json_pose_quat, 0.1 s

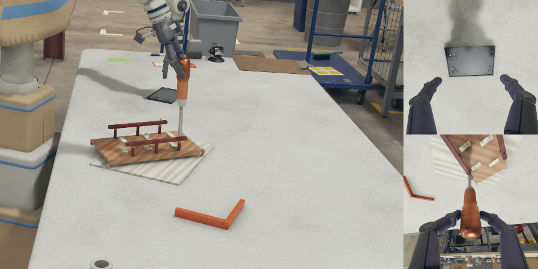R 574 -142 256, 45 8 -89, -14 99 2, 29, tips 0 -24 145, 0 22 146. L 389 385 99, 0 0 -100, 6 100 0, 114, tips 0 65 146, 0 -65 147. Base. Camera 1027 -1787 739, -21 91 -36, 96 26 9
{"right": {"position": [0.574, -0.142, 0.256], "rotation": [0.233, -0.066, 0.970, 0.027], "gripper": 0.029, "thumb": [0.000, -0.024, 0.145], "index": [0.000, 0.022, 0.146]}, "left": {"position": [0.389, 0.385, 0.099], "rotation": [0.001, 0.032, 0.999, 0.000], "gripper": 0.114, "thumb": [0.000, 0.065, 0.146], "index": [0.000, -0.065, 0.147]}, "base": [0.000, 0.000, 0.000]}

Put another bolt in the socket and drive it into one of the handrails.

{"right": {"position": [0.574, -0.142, 0.252], "rotation": [0.231, -0.066, 0.970, 0.027], "gripper": 0.014, "thumb": [0.000, 0.000, 0.135], "index": [0.000, -0.011, 0.130]}, "left": {"thumb": [0.000, 0.066, 0.146], "index": [0.000, -0.064, 0.147]}}
